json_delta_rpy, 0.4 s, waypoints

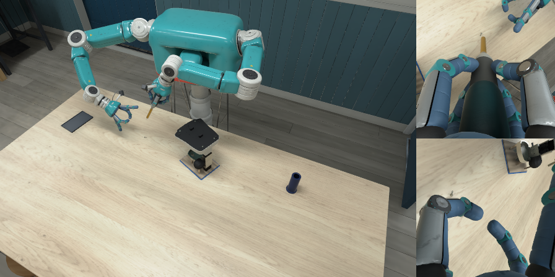R 377 -243 135, 0 82 -58, 98 12 17, 12, tips 0 -13 111, 92 0 112, 0 12 111, -94 0 110. L 384 -70 307, -1 -48 -88, 12 -87 47, 22, tips 0 17 122, 20 0 123, 0 -18 122, -15 0 123. Base. Camera 1212 430 1079, -64 -21 -74, -29 96 -1

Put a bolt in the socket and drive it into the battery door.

{"right": {"position": {"x": -3.2, "y": 7.4, "z": -12.1}, "rotation": {"roll": -9.6, "pitch": -17.3, "yaw": 16.9}, "thumb": {"thumb_x": 0.0, "thumb_y": 0.1, "thumb_z": 0.0}, "index": {"index_x": 3.3, "index_y": 0.0, "index_z": -3.1}, "middle": {"middle_x": 0.0, "middle_y": 0.8, "middle_z": 0.0}, "ring": {"ring_x": -1.4, "ring_y": 0.0, "ring_z": -1.5}}, "left": {"position": {"x": 19.9, "y": 84.5, "z": 58.7}, "rotation": {"roll": 11.4, "pitch": -2.8, "yaw": -10.5}, "grip": 0.06, "thumb": {"thumb_x": 2.0, "thumb_y": -22.0, "thumb_z": -13.0}, "index": {"index_x": -34.0, "index_y": 1.0, "index_z": -24.0}, "middle": {"middle_x": 8.0, "middle_y": 32.0, "middle_z": -23.0}, "ring": {"ring_x": 27.0, "ring_y": 1.0, "ring_z": -19.0}}, "base": {"forward": 0.2, "left": 0.0, "turn_left": 0.0}}
